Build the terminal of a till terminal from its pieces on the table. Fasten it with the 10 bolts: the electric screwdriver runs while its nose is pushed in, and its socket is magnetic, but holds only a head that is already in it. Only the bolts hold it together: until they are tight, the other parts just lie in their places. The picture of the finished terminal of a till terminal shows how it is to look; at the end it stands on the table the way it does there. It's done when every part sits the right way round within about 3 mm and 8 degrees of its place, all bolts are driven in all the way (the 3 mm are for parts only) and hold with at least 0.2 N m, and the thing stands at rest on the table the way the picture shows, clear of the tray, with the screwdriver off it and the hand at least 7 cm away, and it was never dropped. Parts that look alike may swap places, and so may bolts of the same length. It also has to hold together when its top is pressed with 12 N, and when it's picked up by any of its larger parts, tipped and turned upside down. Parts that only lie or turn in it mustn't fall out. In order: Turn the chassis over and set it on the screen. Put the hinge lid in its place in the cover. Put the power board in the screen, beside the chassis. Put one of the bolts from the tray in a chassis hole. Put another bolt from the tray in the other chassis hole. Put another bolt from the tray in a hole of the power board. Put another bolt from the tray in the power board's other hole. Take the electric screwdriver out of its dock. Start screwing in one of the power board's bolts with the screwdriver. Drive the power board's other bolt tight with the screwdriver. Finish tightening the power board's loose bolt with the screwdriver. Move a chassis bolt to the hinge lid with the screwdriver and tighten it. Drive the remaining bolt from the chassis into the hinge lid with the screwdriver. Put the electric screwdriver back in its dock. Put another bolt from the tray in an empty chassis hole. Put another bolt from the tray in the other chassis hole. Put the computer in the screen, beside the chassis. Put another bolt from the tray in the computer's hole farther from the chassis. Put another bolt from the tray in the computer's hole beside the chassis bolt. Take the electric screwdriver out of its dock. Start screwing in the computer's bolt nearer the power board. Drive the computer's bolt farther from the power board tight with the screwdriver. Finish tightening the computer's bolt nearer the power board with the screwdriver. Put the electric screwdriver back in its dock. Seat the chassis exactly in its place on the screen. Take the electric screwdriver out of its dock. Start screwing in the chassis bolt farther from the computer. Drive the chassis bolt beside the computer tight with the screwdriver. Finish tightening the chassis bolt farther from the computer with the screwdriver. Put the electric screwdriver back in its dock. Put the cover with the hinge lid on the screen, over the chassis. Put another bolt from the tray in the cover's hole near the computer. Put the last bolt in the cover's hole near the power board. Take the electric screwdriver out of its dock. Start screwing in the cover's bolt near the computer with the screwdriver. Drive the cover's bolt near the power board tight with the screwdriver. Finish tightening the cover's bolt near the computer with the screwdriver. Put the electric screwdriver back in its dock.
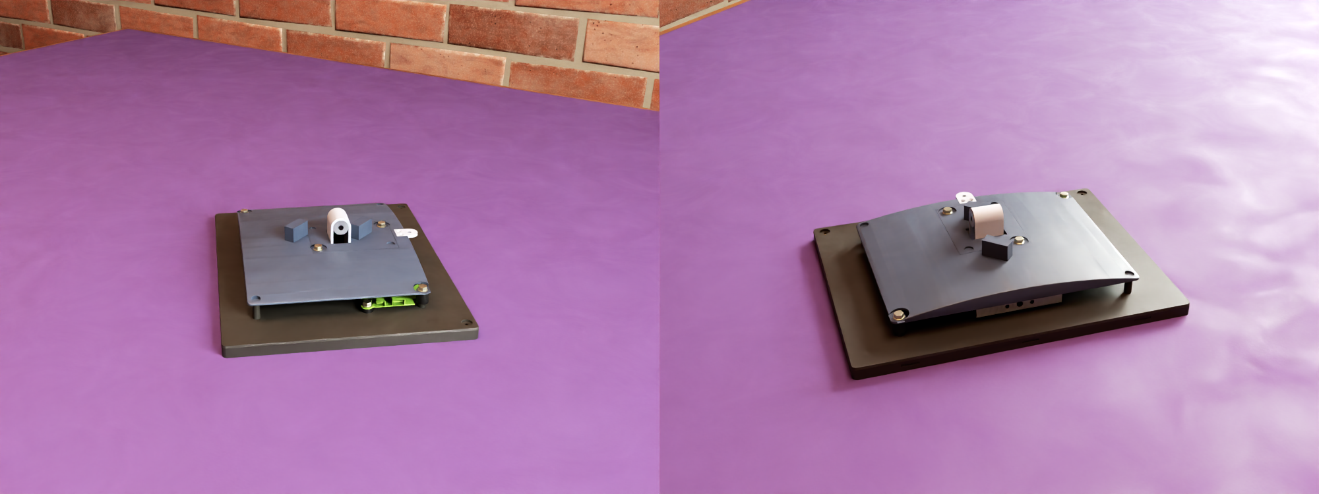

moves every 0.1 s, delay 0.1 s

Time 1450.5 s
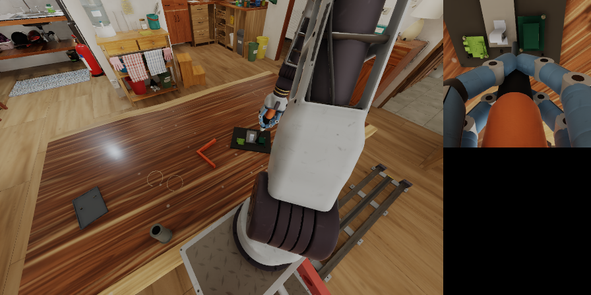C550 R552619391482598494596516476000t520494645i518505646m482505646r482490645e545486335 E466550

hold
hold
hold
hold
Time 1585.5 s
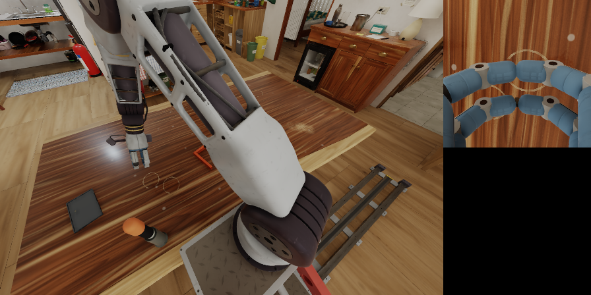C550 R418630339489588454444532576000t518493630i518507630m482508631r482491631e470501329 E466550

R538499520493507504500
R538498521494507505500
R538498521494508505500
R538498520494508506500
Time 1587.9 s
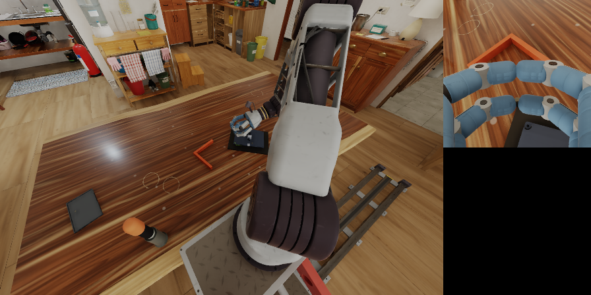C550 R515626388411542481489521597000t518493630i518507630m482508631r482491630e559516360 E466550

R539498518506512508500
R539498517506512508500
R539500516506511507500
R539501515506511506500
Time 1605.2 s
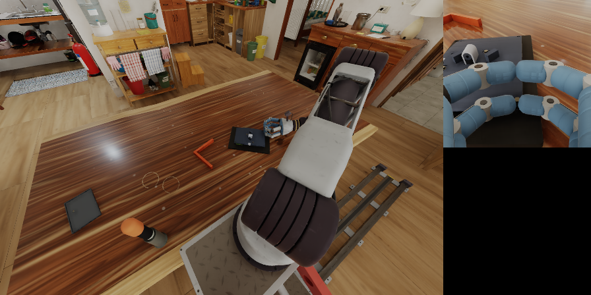C550 R556641406404524514515506599000t518492630i518508630m482509630r482491631e588545358 E466550

Rt500497500
Rt500498500
Ri500501500
hold
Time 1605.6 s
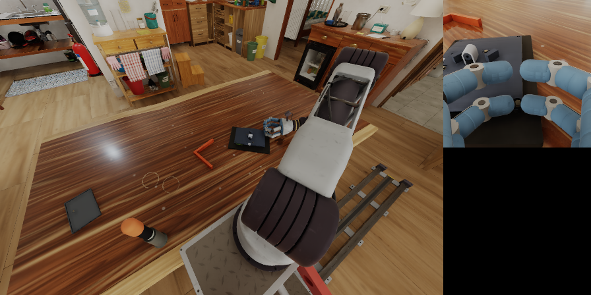C550 R556641406404524514515506599006t518489630i518511631m482511631r482489631e588545358 E466550

hold
hold
hold
hold
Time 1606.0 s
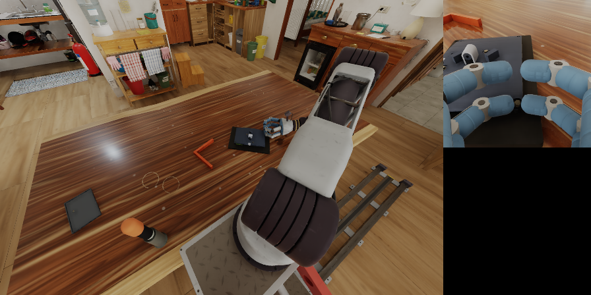C550 R556641406404524514515506599006t518489630i518511631m482511631r482489631e588545358 E466550

hold
hold
R500498500
R500495499
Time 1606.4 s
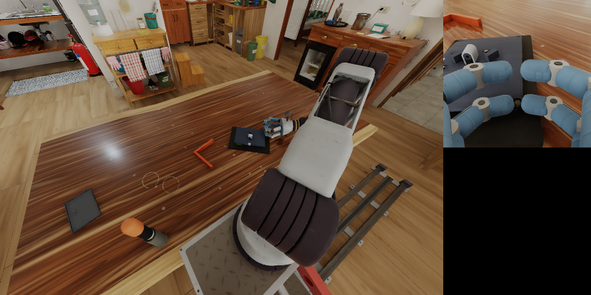C550 R556641406404524514515506599006t518489630i518511631m482511631r482489631e588545358 E466550

R500492499
R500491500
R500490500
R500491500
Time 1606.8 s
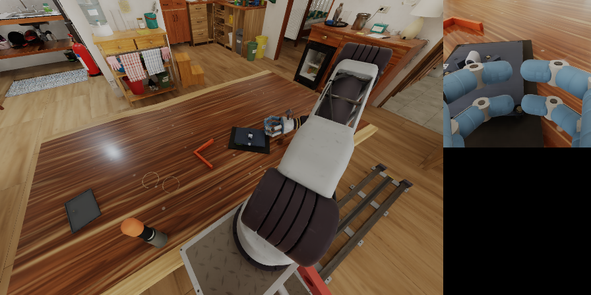C550 R556638406404524514516506599006t518489630i518511631m482511631r482489631e588543357 E466550

R500494500
R500497501
hold
hold
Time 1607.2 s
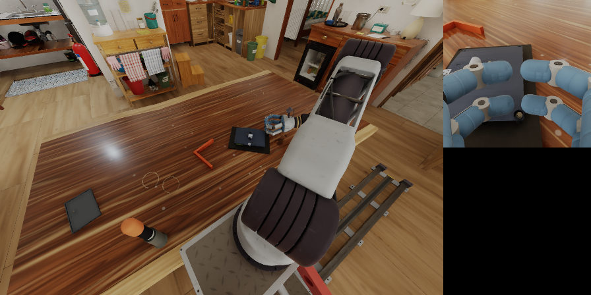C550 R556635406404524514515506599006t518489630i518511631m482511631r482489631e587541357 E466550

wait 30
R499497499i500501500r500499500
R498491498500499499500
R490485494500496498500
R477482486500493497500
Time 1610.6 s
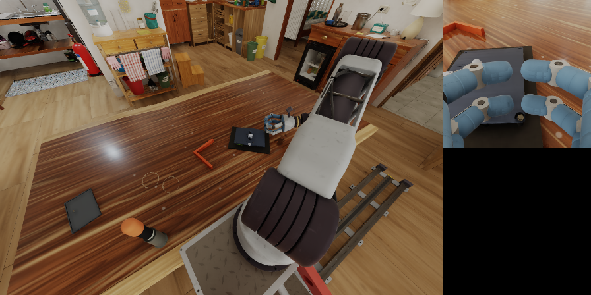C550 R555633405404525513515506599007t518489630i518512631m482511631r482488631e586537356 E466550

R464486479501490496500
R455491478501486494500
R451497477502483492500
R449500474502482492500
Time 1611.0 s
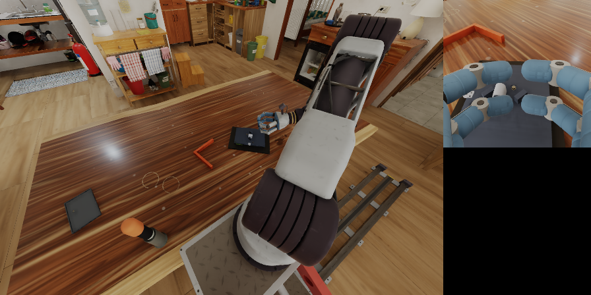C550 R540628397405532497499504600007t518489630i518512631m482511631r482488631e574525358 E466550

R449502472503482492500
R448503471503481492500
R449502471504481492500
R450501471505481492500
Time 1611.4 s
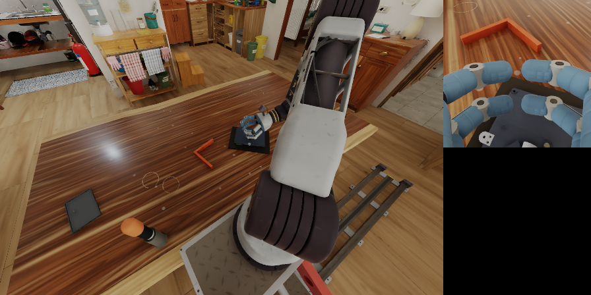C550 R519630384413543475473501596007t518489630i518512631m482511631r482488631e556517361 E466550

R451500471505482493500
R449501471505482493500
R448502472506482493500
R448501473507482493500
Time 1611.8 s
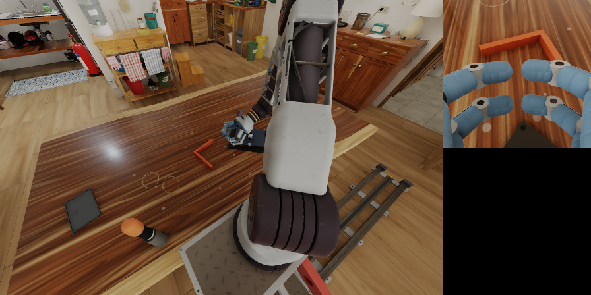C550 R498630372427554458449498586007t518489630i518512631m482511631r482488631e536509360 E466550

R450500473507482494500
R452500472507482495500
R454500471507482495500
R455500471508482496500
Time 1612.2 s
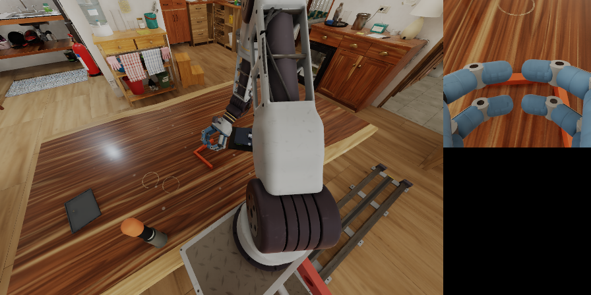C550 R480631361443563448430496571007t518489630i518512631m482511631r482488631e520505357 E466550

R454499472508482496500
R452499472508482497500
R450500472508482497500
R451502472509482498500
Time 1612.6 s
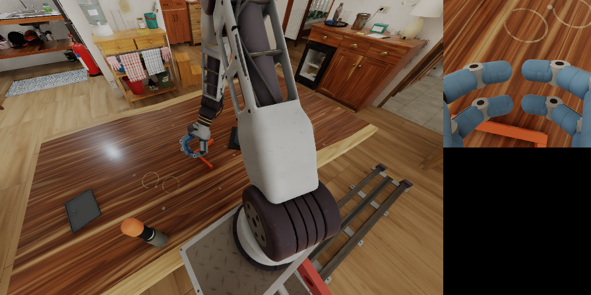C550 R461631349462573443413493550007t518489630i518512631m482511631r482488631e500500348 E466550

R451502473509482498500
R452501475509482499500
R452501475509482500500
R453501475509482501500
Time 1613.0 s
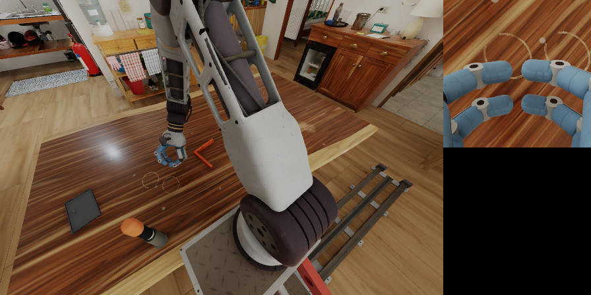C550 R439632337481582446403491521007t518489630i518512631m482511631r482488631e478499333 E466550

R454501473509482501500
R454500471509483501500
R453501471510483502500
R453502472509482503500
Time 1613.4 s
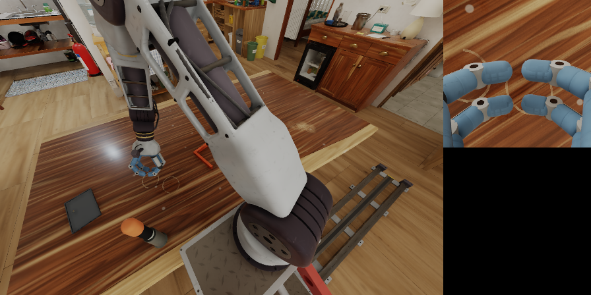C550 R419633326493589454401489494007t518489630i518512631m482511631r482488631e465500321 E466550

R453502473509482503500
R453501474509482504500
R452500474508482504500
R452500473508482505500
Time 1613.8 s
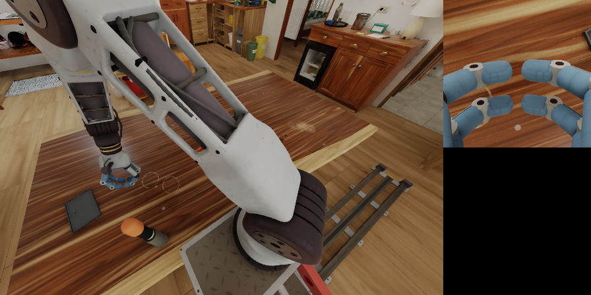C550 R400633315500594465407488466007t518489630i518512631m482511631r482488631e454504309 E466550

R452501473508482505500
R453499475508482506500
R454501476507484506500
R454502475505486505500
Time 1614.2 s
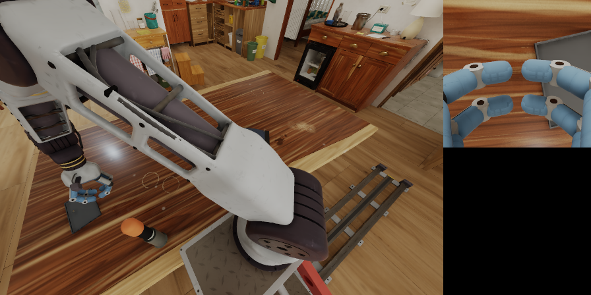C550 R380633305501597476420487441007t518489630i518512631m482511631r482488631e445510298 E466550

R455509476504489504500
R457516477503493503500
R466523482502496502500
R480528490
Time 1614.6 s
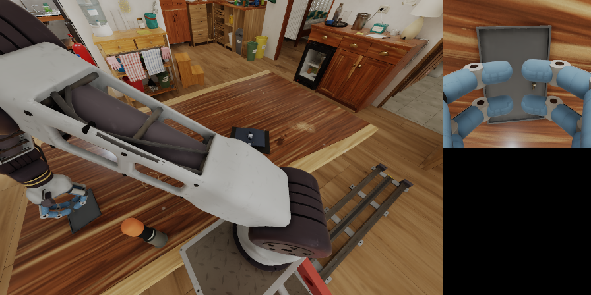C550 R361638295500598482430487430007t518489630i518512631m482511631r482488631e435522292 E466550

R492526496
R498518499
R500509500
hold
